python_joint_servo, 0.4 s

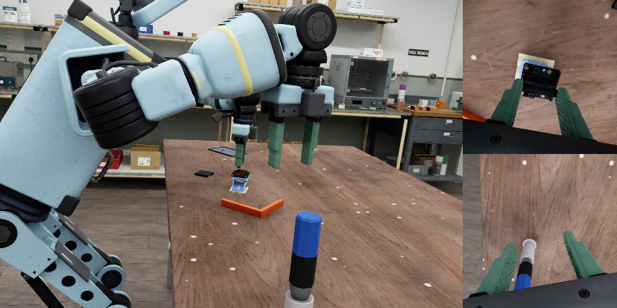R joints 131 97 -75 99 -87 116 80, 337 -606 262, 0 0 -100, 98 21 0, 59. L joints 110 9 -81 90 -101 97 -132, 486 -17 96, 0 0 -100, 52 86 0, 42. Torso joints 360. Base. Camera 6 -1199 422, 35 91 -23, 94 -34 7
right.servo_j([2.294, 1.698, -1.312, 1.721, -1.521, 2.019, 1.401])
right.gripper.move(0.059)
left.servo_j([1.912, 0.162, -1.415, 1.572, -1.759, 1.696, -2.299])
left.gripper.move(0.042)
torso.move(0.360)
base.move(0.000, 0.000, 0.000)

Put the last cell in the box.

right.servo_j([2.249, 1.714, -1.262, 1.479, -1.638, 2.023, 1.221])
left.servo_j([1.909, 0.163, -1.418, 1.570, -1.761, 1.694, -2.301])
left.gripper.move(0.029)
